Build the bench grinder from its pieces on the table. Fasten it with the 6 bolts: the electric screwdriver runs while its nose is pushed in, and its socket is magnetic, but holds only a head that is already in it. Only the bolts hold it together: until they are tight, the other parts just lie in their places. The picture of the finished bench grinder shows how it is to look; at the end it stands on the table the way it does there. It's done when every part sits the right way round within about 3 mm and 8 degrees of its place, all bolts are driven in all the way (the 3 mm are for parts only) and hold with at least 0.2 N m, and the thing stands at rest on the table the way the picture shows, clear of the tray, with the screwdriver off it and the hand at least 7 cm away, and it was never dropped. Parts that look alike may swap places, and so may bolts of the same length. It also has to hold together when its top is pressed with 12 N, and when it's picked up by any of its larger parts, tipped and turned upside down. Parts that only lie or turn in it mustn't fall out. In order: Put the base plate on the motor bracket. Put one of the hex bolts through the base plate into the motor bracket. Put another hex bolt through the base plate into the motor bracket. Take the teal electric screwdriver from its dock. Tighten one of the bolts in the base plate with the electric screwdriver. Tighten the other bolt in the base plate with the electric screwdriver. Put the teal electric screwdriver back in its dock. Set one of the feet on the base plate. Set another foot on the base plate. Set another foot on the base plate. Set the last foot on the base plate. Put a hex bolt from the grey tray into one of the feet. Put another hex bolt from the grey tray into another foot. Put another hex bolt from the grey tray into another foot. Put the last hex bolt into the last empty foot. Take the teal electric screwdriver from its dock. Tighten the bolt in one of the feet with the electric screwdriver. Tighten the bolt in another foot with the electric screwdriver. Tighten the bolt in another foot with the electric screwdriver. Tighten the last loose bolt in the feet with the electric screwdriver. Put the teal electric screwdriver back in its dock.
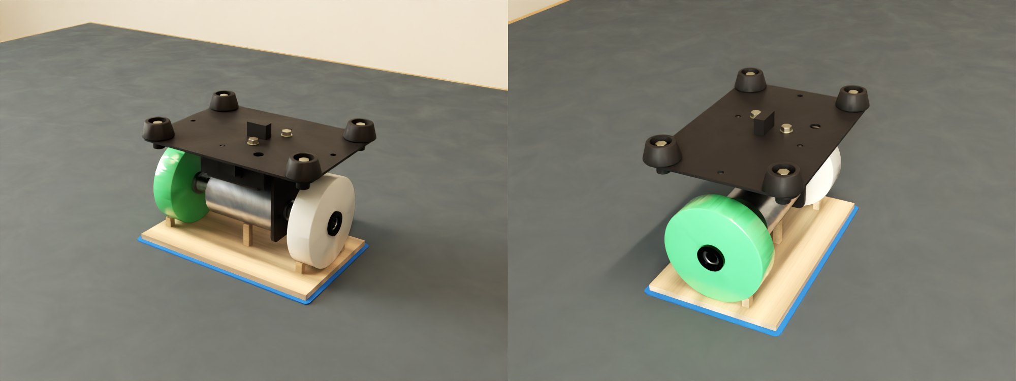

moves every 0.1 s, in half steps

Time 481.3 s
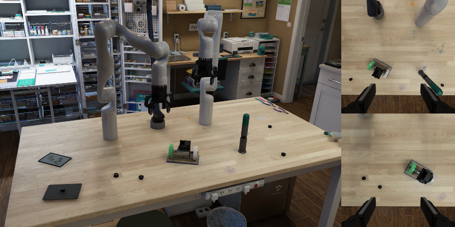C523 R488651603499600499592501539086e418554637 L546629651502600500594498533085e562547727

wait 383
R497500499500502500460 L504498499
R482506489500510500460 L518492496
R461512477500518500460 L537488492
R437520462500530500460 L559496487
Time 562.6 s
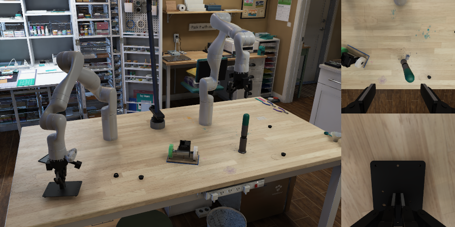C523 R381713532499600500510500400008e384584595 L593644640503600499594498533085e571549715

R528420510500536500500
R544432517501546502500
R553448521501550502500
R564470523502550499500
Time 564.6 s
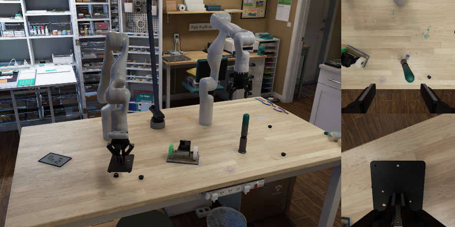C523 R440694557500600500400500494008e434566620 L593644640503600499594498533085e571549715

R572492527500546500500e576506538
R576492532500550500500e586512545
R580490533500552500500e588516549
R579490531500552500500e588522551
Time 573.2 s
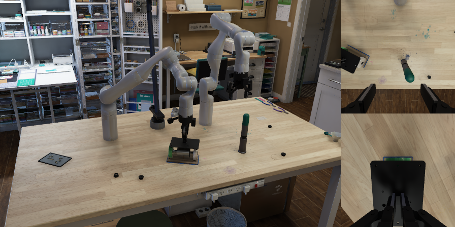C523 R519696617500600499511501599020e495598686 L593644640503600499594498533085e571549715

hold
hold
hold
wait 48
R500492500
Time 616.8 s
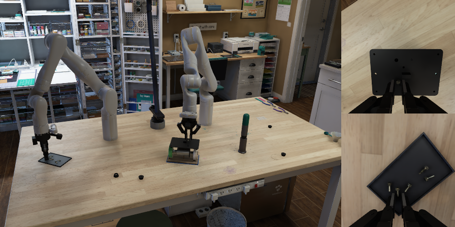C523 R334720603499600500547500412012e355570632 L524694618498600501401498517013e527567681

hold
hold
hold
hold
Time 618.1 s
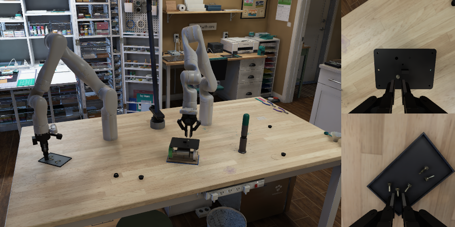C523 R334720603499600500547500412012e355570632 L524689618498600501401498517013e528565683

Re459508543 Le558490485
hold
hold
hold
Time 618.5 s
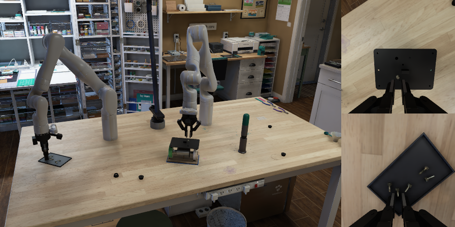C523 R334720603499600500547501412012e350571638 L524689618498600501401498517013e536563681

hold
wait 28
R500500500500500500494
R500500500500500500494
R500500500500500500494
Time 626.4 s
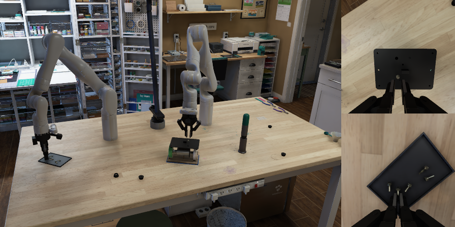C523 R334720603499600500547500412003e349571638 L524689618498600501401498517013e536563681

R503492501 L496496495501496502500
R505472503 L486490482501490510500
R521460501502500499500 L474484466502482518500
R555466501503500495500 L464478453500476527500
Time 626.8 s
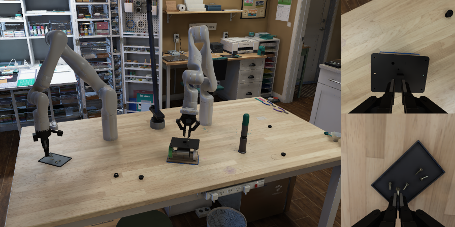C523 R336716603499600500547501412003e353568640 L521687614491600502401491510013e537564679

R590478500504500492500 L455474445499470534500
R604482502504502492500 L451472440498466539500
R611484498506502492500 L450472436496466539500
R609486498505502490500 L450470436494466540500
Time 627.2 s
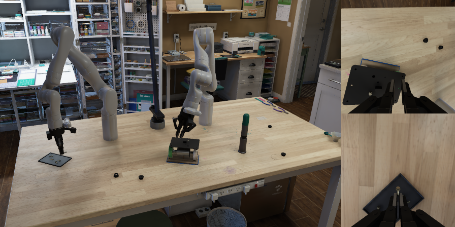C523 R359711603505600504546501411003e362563639 L510680601464593494408464486013e544566674

R609486498503502491500 L447476441492468539500
R609486498503502491500 L447492448488472535500
R613486497505502490500 L453510460490480528500
R611488498505502490500 L469522475494488519500
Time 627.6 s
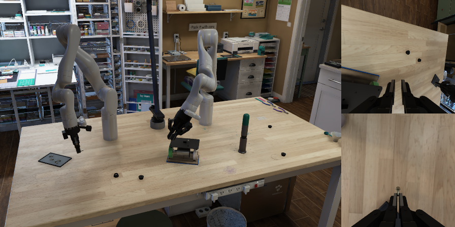C523 R382708602512599507544501410003e370560637 L500680591447583481422444474013e549567671

R609488498503502491500 L479520488495496512500
R609486500503502489500 L489512497
R608486501503502489500
R606486501505502490500
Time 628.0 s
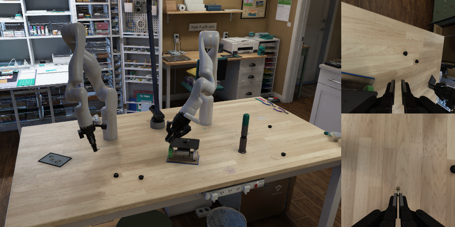C523 R405705602518598509543500410003e378558635 L498682590444581480424441474013e551569669

R606486501505502490500 L500500500
R606486501503502489500
R606486501503502489500
R607486499503502491500
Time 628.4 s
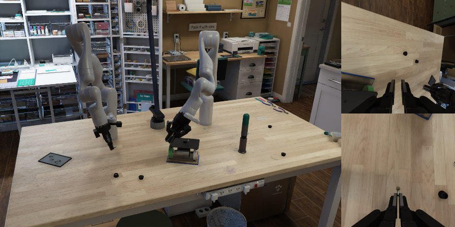C523 R427702602525596511542500409003e384558632 L498682590444580480424441474013e551569669

R608486496503502491500e534502476
R606488497503500489500
R606488495505502488500
R608488494505502488500
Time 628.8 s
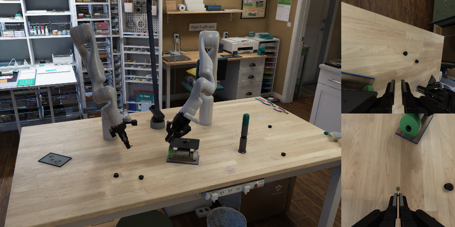C523 R449699601531594514540500409003e391559626 L498682590444581480424441474013e551569669

R608488494503502489500
R607488492503502489500
R601486486504502486500
R591484477506502481500
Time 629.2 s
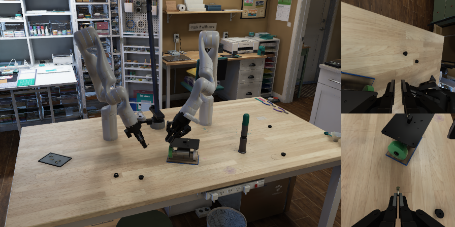C523 R471697599539591516539499408003e398562619 L498682590444581480424441474013e551569669

R580482468509500476500e490536444
R568484457510500474500
R560484451510500472500
R552486447512500471500
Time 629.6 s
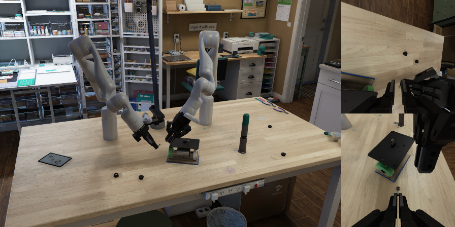C523 R485693591555581522539498408003e395570607 L498682590444580479424441474013e551569669

R547486451510500474500
R536490461508502479500
R524492475505502484500
hold
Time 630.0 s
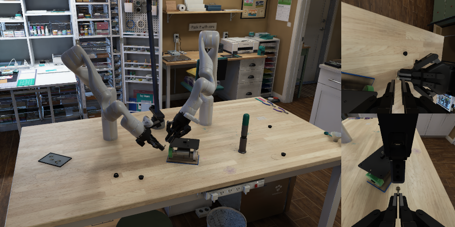C523 R492691584565571526539498408003e388581597 L498682590444580479424441474013e551569669

hold
R500500500
R499500498500500500500
hold
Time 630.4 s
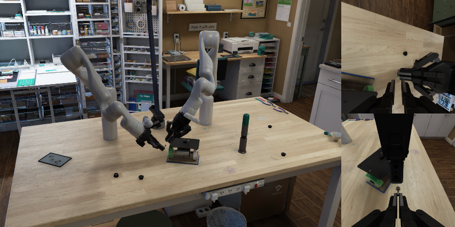C523 R492691583565571526539498408003e388582596 L498682590444580480424441474013e551569669

hold
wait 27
L498506494
L492516488
L489522485
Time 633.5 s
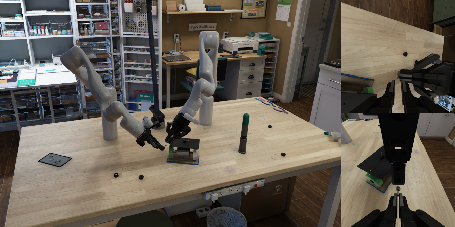C523 R492691583565571526539498408003e388582596 L498683589444581480424441474013e551570667

L486520490
L494512494
L497506499
hold
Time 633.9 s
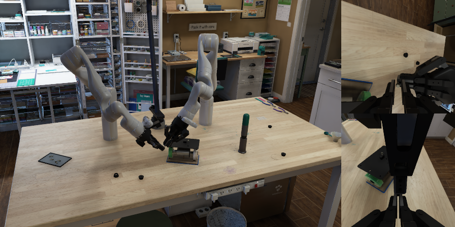C523 R492691583565571526539498408003e388582596 L496686587444580480424441474013e550572665

hold
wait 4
L500500500500500500487
hold
hold
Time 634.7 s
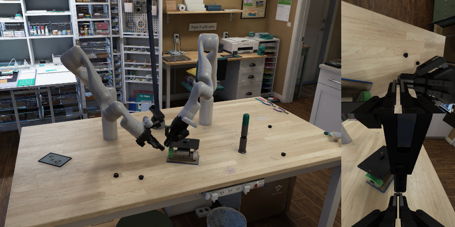C523 R492691583565571526539498408003e388582596 L496686587444580480424441474006e550572665

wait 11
R500500500500500500509
hold
hold
hold
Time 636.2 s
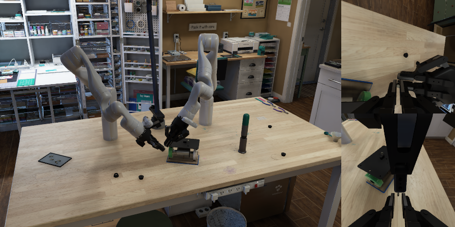C523 R492691583565571526539498408015e388582596 L496686587444580480424441474006e550572665

R498500501 L500498500
R484496495499500503500 L508488504
R467492488497500505500 L517474507499502498500
R451490480493500517500 L530474515503510489500
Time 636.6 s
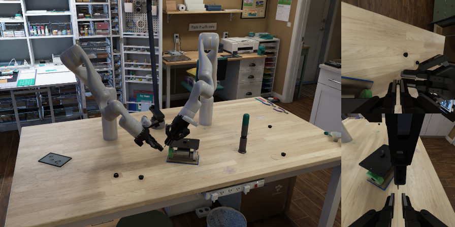C523 R488690582564573525539498408015e387580598 L498684588445581479424441474006e550571667

R445492480490500533500 L535486529507520477500
R447490479485498543500 L537498536511526469500
R446492478480498549500 L539500536509530463500
R449492479481500550500 L540504538508532461500
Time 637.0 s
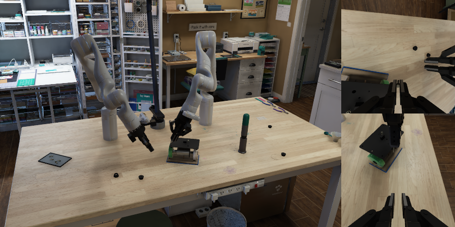C523 R477689578542589517539499408015e399567610 L506682594459591492410458486006e545569669

R448490477479500551500 L536504539506532460500
R449492479480500549500 L536504539503530459500
R455494479483500544500 L535504537502530460500
R465496484486500536500 L538512538499528465500
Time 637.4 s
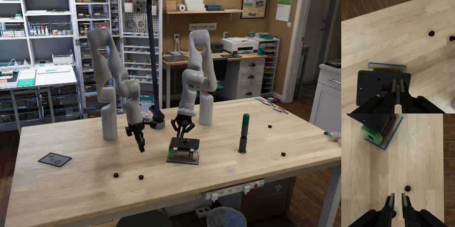C523 R466688574512599505539500408015e414561620 L513683602484599501401484506006e537569672

R475498489490500526500 L537522536499522471500
R488500495492498515500 L531528530500514481500
R495500497 L519526521
L512516511
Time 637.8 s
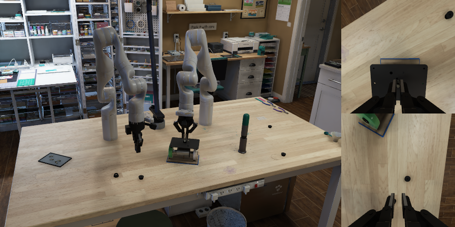C523 R463688572500600500539500408015e420561623 L520688609498600502401498517006e533568675

L503506503
hold
hold
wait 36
L500502500
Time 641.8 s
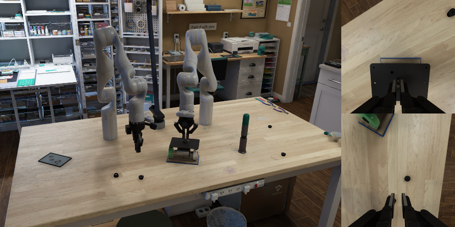C523 R463687572499600500540500408015e420561623 L520688609498600502401498517006e533568675

L500510500
L501516502
L501516502
L502508499
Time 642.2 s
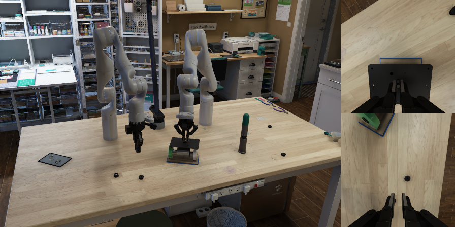C523 R463687572499600500540500408015e420561623 L520691609498600501401498517006e533569674

L502506499
L500506500
L500506500
L500504500
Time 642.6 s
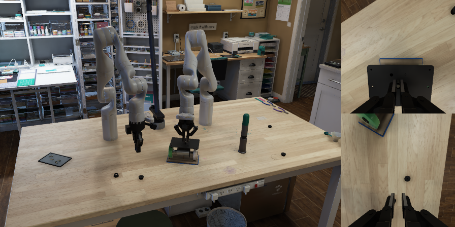C523 R463687572499600500540500408015e420561623 L520692609498600502401498517006e533569674

hold
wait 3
Le516498497
hold
hold
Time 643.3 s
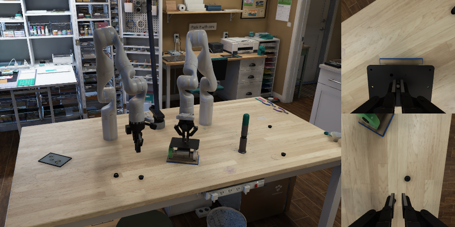C523 R463687572499600500540500408015e420561623 L520692609498600501401498517006e535569673

hold
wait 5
L500502500
L500504500
L500506500
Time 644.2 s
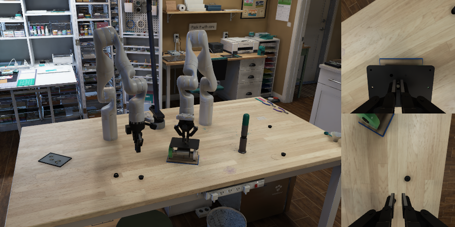C523 R463687572499600500540500408015e420561623 L520693609498600502401498517006e535569673

L500506500
L500506500
hold
L500502500500500500515
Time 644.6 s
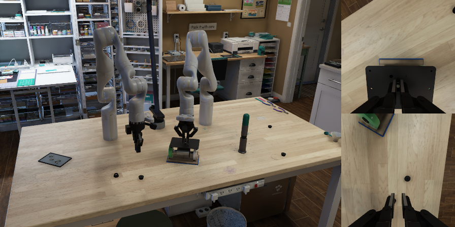C523 R463687572499600500540500408015e420561623 L520694609498600502401498517006e535570672

L500500500500500500507
hold
hold
hold
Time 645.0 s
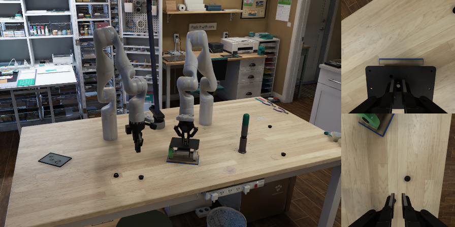C523 R463687572499600500540500408015e420561623 L520694609498600502401498517013e535570672

hold
hold
hold
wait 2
L500496500
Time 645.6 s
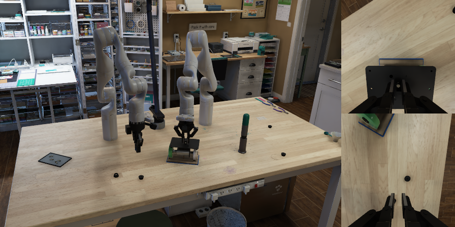C523 R463687572499600500540500408015e420561623 L520694609498600502401498517013e535570672

L500484500
L499474498
L499474498
L500482500500500500500
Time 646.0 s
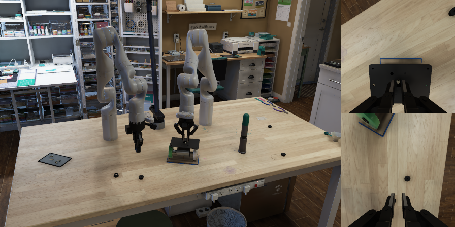C523 R463687572499600500540500408015e420561623 L520690609498600502401498517013e535568674

L500490500
hold
hold
L500500500
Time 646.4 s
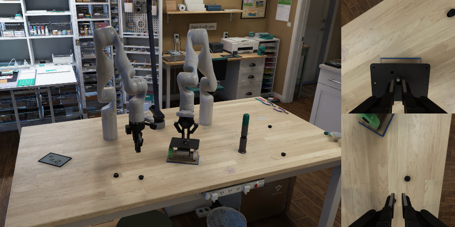C523 R463687572499600500540500408015e420561623 L520688609498600501401498517013e536568675

Le530498490
hold
hold
hold
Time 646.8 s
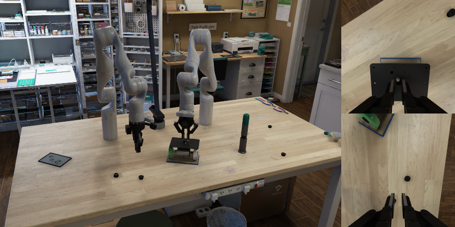C523 R463687572499600500540500408015e420561623 L520688609498600501401498517013e539567673

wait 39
L503496501
L509478503500504500500
L519454506500508500500
L535432510500514500500
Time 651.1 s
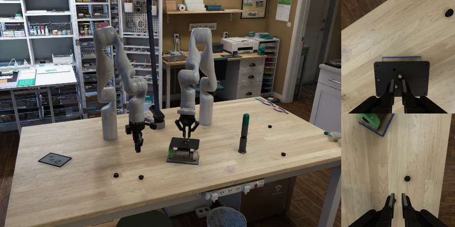C523 R463687572499600500540500408015e420561623 L522684610498600501402498519013e541565676

L551424515500520500500
L574428520500526500500
L587442528500530500540
L594460530502532499540
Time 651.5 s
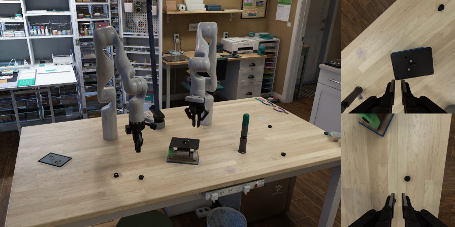C523 R463687572499600500540500408015e420561623 L536670614499600501407498537013e551559685

L592472531502534499540
L592480531503534501538e555484533
L592482529500532500500e563486532
L596482530500532500500e568488535
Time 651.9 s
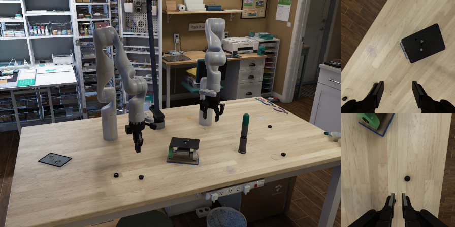C523 R463687572499600500540500408015e420561623 L553665620499600502417498556058e562555693

L595482534500536500500e569492536
L602478536502536499500e569494538
L600478537502536499500e566496540
L602478534500536500500e564500540
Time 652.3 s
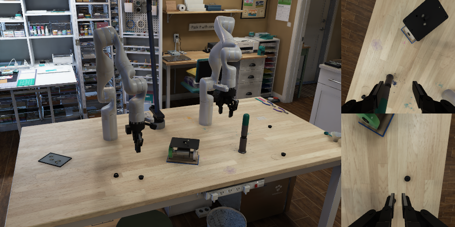C523 R463687572499600500540500408015e420561623 L576660628500600502437498577059e576553701

L601478532501536502500e565502538
L598482531503534501500e557504532
L592488531502530499500
L574498526500524500500
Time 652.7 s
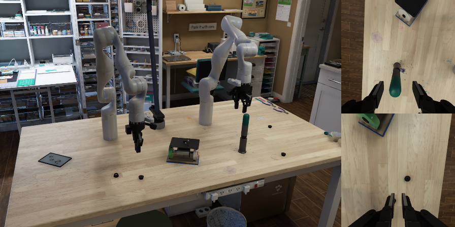C523 R463687572499600500540500408015e420561623 L597656635500600502458498591059e587553709

L554504518500516500500
L532508508502508499500
L513504502
hold
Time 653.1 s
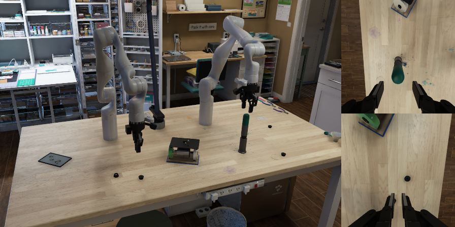C523 R463687572499600500540500408015e420561623 L604657637500600503465498594059e590554710

L500500500
hold
hold
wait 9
L500514500
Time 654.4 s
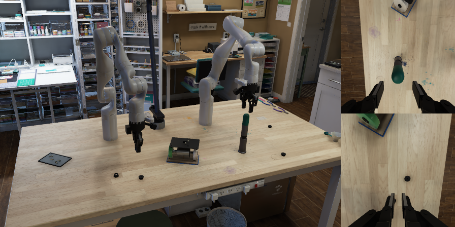C523 R463687572499600500540500408015e420561623 L604657637500600503465498594059e590554710

L500534500500500500487
L500556500
L500566500
L500564500
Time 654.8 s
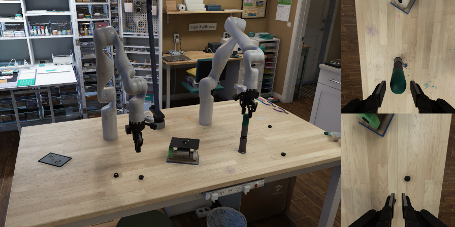C523 R463687572499600500540500408015e420561623 L604667637500600503465497594044e592556707

L500554500
L500536500
L498524501
L500514500
